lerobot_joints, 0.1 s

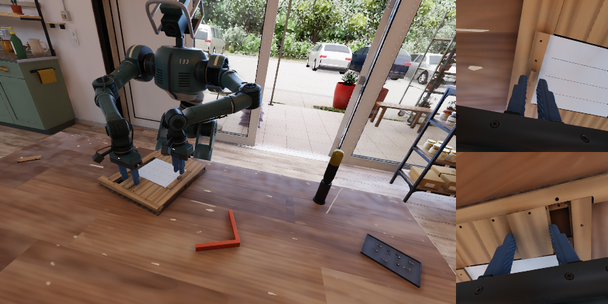R joints 78 -3 -92 44 -95 77 61, 565 28 41, 1 6 -100, -23 -97 -6, 49. L joints 86 39 -99 91 -92 80 38, 495 194 80, -2 1 -100, -23 -97 0, 16. Torso joints 352. Base. Camera 1100 490 563, -85 -15 -51, -23 97 8
{"right_j1.pos": 78.0, "right_j2.pos": -3.3, "right_j3.pos": -92.4, "right_j4.pos": 44.0, "right_j5.pos": -95.3, "right_j6.pos": 77.2, "right_j7.pos": 61.1, "right_grip.pos": 45, "left_j1.pos": 86.1, "left_j2.pos": 39.4, "left_j3.pos": -98.9, "left_j4.pos": 90.5, "left_j5.pos": -92.4, "left_j6.pos": 80.0, "left_j7.pos": 38.0, "left_grip.pos": 14, "t1.pos": 352.3, "forward.pos": 0.0, "left.pos": 0.0, "turn_left.pos": 0.0}

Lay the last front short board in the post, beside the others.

{"right_j1.pos": 77.9, "right_j2.pos": -3.5, "right_j3.pos": -92.5, "right_j4.pos": 43.6, "right_j5.pos": -95.3, "right_j6.pos": 77.2, "right_j7.pos": 61.0, "right_grip.pos": 59, "left_j1.pos": 86.1, "left_j2.pos": 39.4, "left_j3.pos": -98.9, "left_j4.pos": 90.5, "left_j5.pos": -92.4, "left_j6.pos": 80.0, "left_j7.pos": 37.9, "left_grip.pos": 14, "t1.pos": 352.1, "forward.pos": 0.0, "left.pos": 0.1, "turn_left.pos": 0.0}
